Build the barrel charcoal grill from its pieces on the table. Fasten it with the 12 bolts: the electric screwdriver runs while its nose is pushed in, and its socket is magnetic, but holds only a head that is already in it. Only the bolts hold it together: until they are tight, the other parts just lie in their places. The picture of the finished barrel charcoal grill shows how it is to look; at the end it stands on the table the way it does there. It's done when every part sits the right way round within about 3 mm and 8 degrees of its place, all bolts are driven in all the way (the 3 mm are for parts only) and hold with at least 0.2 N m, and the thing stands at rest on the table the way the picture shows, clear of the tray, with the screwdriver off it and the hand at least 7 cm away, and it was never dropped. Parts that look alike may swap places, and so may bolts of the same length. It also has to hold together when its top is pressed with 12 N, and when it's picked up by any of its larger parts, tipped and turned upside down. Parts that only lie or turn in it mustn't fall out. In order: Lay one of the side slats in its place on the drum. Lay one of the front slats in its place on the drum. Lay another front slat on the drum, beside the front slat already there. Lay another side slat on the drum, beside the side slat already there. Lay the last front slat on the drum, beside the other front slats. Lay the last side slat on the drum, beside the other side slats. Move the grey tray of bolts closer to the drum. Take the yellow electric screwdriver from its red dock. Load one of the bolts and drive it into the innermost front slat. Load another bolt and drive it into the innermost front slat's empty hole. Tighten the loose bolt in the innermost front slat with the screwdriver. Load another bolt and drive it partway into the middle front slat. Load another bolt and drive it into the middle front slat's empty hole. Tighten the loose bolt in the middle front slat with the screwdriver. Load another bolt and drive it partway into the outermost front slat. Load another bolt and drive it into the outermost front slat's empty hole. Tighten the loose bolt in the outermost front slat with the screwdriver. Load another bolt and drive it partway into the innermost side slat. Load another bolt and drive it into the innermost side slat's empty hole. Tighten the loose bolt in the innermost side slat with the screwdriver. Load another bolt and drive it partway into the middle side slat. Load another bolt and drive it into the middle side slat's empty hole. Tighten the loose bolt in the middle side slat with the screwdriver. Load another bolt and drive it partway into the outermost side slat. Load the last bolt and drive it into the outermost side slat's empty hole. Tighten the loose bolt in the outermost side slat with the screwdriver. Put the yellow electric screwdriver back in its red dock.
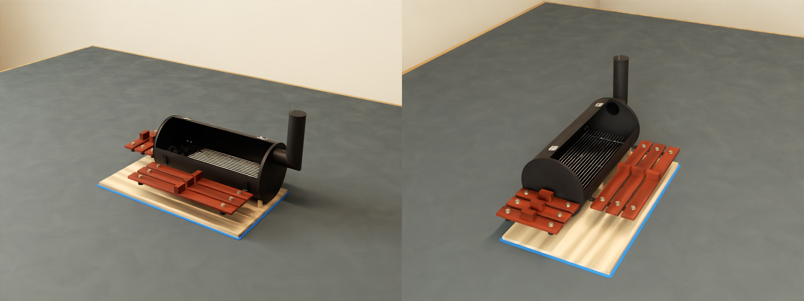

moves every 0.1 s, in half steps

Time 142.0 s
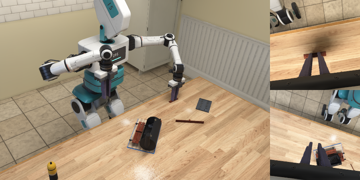C534 R473705532499600499564501577021e403664522 L589775632499600500577500563017e576686702

hold
hold
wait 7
L500494500
L498484498
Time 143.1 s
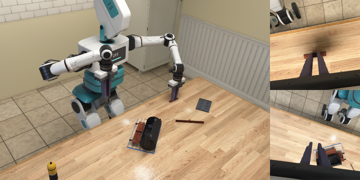C534 R473705532499600499564501577021e403664522 L589774632500600500577500563017e576685702

L500470498
L502460498e497480506
Re496496502 L500462500
L500472500
